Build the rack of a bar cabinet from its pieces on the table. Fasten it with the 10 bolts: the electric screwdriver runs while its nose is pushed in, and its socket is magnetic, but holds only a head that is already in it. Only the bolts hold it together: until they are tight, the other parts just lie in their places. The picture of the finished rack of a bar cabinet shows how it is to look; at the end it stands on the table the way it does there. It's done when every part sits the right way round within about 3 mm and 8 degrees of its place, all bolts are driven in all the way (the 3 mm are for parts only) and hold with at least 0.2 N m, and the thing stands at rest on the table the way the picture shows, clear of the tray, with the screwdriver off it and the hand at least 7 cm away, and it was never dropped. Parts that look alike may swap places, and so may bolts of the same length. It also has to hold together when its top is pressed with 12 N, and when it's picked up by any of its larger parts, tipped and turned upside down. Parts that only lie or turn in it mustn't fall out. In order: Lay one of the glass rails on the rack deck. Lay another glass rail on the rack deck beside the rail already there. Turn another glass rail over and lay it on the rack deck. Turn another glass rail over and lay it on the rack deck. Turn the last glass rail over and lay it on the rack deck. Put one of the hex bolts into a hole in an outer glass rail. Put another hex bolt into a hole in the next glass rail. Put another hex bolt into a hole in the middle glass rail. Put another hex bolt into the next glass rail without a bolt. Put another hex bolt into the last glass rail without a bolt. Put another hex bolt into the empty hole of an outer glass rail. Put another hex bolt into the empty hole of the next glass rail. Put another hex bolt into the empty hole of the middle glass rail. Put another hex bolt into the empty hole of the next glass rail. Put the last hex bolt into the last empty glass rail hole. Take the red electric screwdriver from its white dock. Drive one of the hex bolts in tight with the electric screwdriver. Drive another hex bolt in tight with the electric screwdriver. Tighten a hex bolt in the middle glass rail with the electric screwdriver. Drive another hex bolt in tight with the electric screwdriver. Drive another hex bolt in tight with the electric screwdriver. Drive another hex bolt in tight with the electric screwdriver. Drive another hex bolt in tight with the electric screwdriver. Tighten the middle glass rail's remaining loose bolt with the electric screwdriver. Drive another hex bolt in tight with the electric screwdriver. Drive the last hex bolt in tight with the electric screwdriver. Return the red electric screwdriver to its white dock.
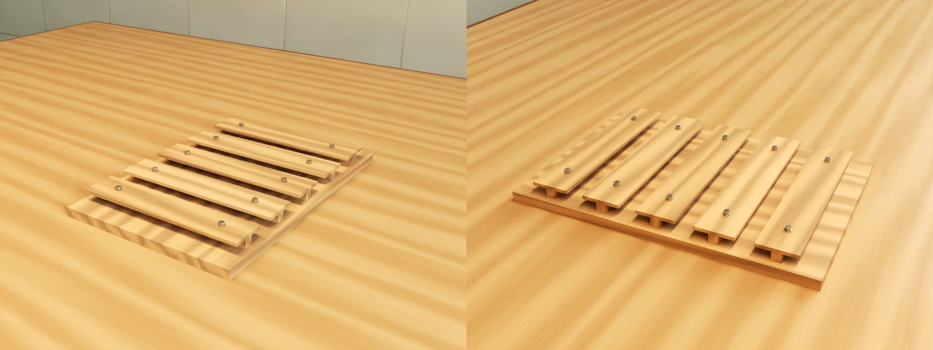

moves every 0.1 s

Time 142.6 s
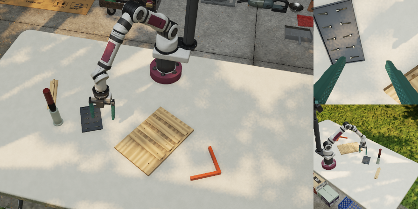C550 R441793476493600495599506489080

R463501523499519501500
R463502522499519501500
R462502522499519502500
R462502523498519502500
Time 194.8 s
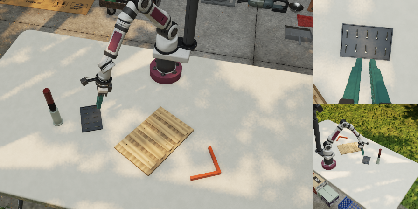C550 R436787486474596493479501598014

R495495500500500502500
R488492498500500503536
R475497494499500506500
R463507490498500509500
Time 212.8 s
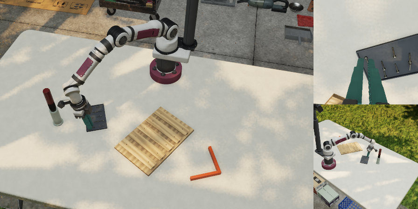C550 R427803469515599497518501598008

R499504500500494500500
R499504500500496500500
R500503501500498500500
R500503502
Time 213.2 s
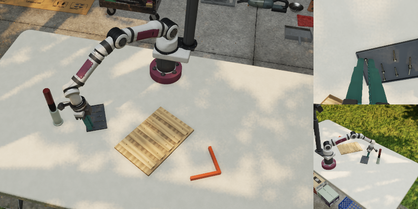C550 R427805469515599498512501599008

R500502502
R500501502
R500500502
R500500502
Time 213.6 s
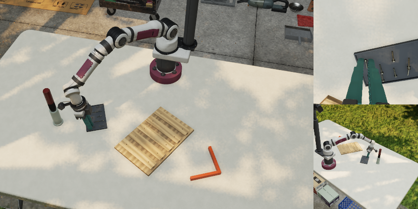C550 R427805470515599497512501599008

R500500502
R500501502
R500502502
R500502501
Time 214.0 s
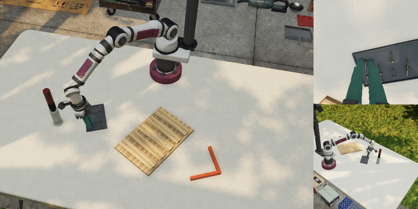C550 R427806471515599497512501599008

hold
R500501500500500500492
hold
hold
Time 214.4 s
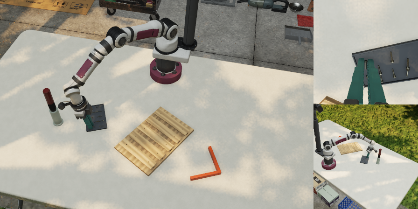C550 R427806471515599497512501599006

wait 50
R500497500
R501491500500500501500
R507486499500500503500
R517484499500500507500
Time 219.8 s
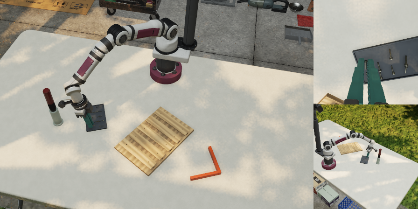C550 R428803471513599497512501599006

R529484498501500512500
R539486497502500516500
R546488497502500517500
R548490497502500518500
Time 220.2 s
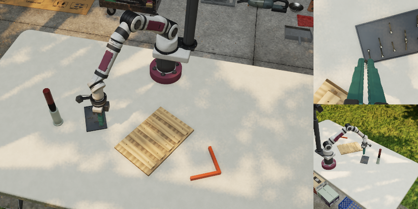C550 R443797470491600498512503599006

R549491497502500518500
R549491498501500518500
R548492498501500519500
R548494498501500519500
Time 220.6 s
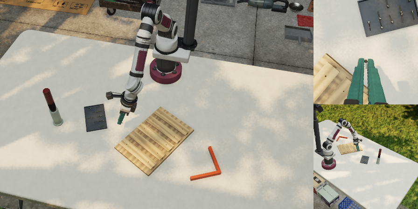C550 R464793469464593500511504599006

R548495497502500519500
R548495498502500519500
R549496498501500519500
R549497497501500519500
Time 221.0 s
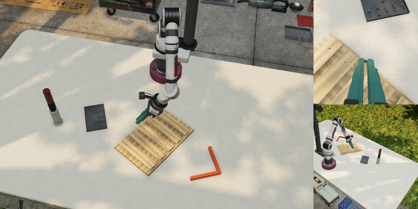C550 R485791468439580501509506599006

R549498496501500519500
R549499496501501519500
R548499497501501519500
R548500498502500519500
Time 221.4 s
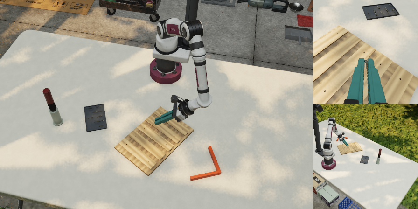C550 R505790466420560502508506599006

R547502497502500519500
R546504497501500519500
R543505498501500517500
R537506500501500514500
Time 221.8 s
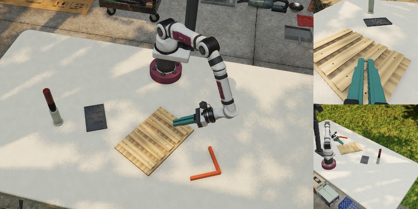C550 R525791465407536503506506600006

R527507501500501510500
R517509501500501507500
R509510500500500504500
R503509500
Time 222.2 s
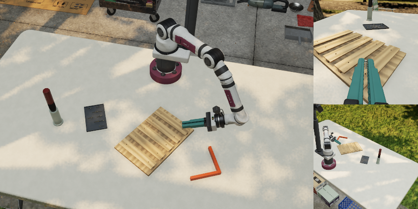C550 R533794465403526504506507600006

R500506500
R500503500
hold
hold
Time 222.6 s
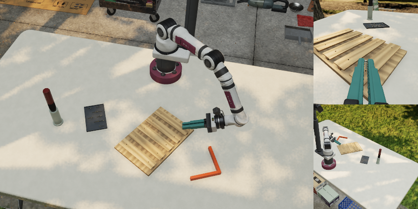C550 R533796465403526504505507600006

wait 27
R500502499
R500503499
R500503499
R500503500
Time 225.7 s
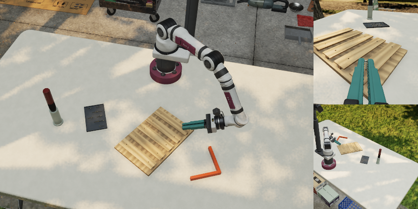C550 R533797465403526504505507600006

hold
R500502500
R500502500
hold
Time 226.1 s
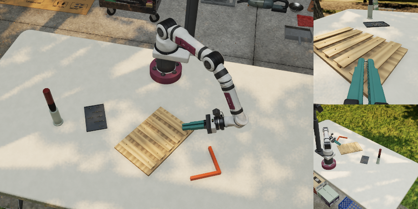C550 R533798465403526504505507600006

R500502500
R500502500
R500503500
R500503501
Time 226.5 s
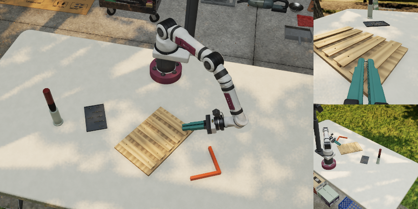C550 R533799465403526504505507600006

hold
R500500500500500500514
R500500500500500500508
hold
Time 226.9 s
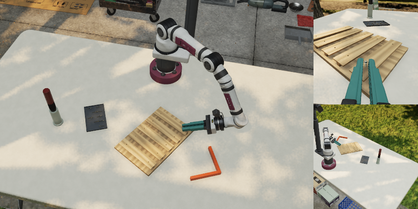C550 R533799465403526503505507600017

hold
hold
hold
hold
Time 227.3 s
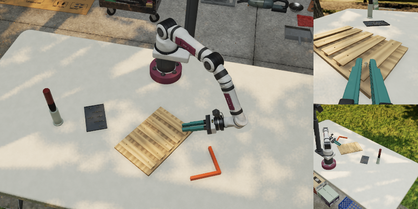C550 R533799465403525503505507600014

hold
hold
hold
hold
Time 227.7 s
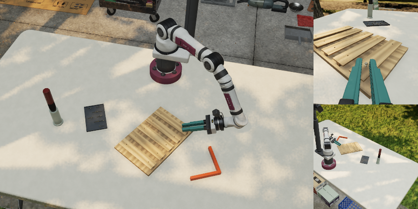C550 R533799465403525503505507600014

hold
hold
hold
hold
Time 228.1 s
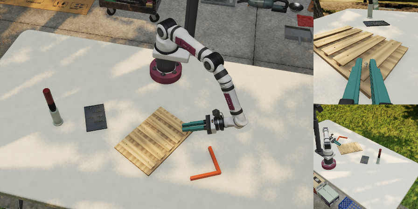C550 R533799465403525503505507600014

hold
hold
hold
hold
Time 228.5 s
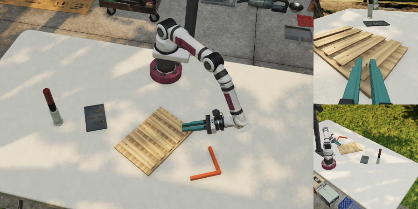C550 R533799465403525503505507600014

hold
hold
hold
hold
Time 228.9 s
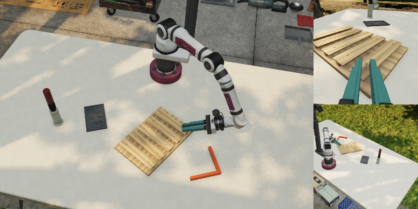C550 R533799465403525503505507600014

hold
hold
hold
hold
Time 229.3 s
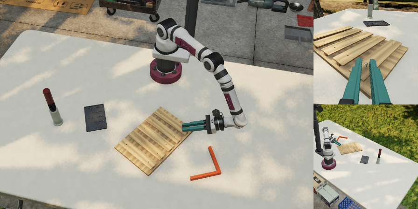C550 R533799465403525503505507600014

hold
hold
hold
hold
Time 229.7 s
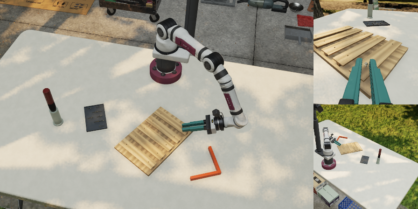C550 R533799465403525503505507600014

hold
hold
hold
hold
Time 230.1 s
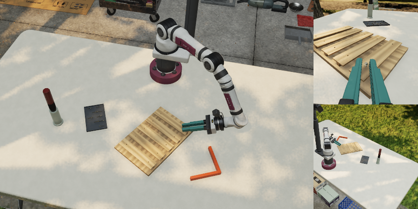C550 R533799465403525503505507600014

hold
hold
hold
hold
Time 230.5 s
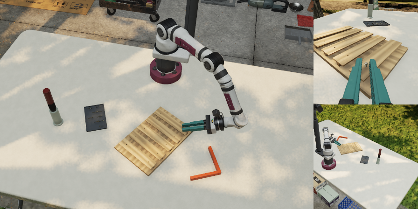C550 R533799465403525503505507600014

hold
hold
hold
hold
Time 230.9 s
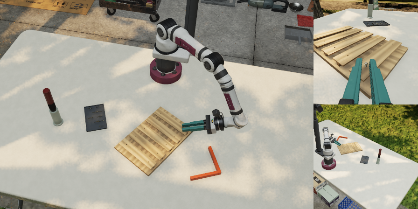C550 R533799465403525503505507600014

hold
hold
hold
hold
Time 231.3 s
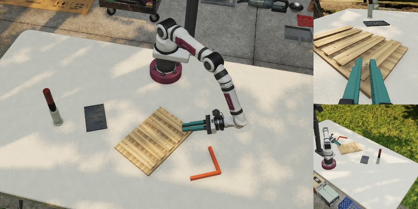C550 R533799465403525503505507600014

hold
hold
hold
hold
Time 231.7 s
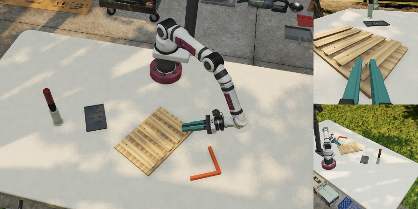C550 R533799465403525503505507600014

hold
R500498500
R499491499
R496486499500500498500
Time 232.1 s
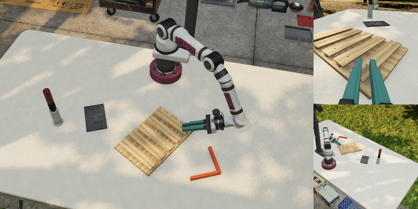C550 R533798465403526503505507600014

R487486500500500493500
R476488501499501487500
R468491502499501483500
R465494502499501482496
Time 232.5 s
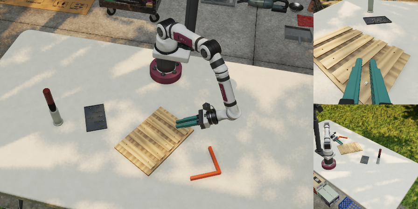C550 R526793465408538503506507600014

R465497502499501481500
R466499502498501481500
R466500502498501481500
R465500503498500481500
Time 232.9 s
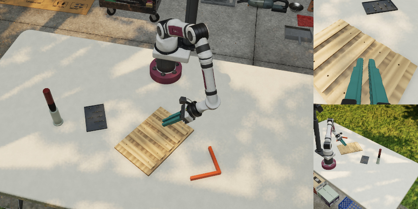C550 R509792466423564503509507599010

R464499504498500480500
R464499504498501481500
R464500503499501481500
R464502503499500481500
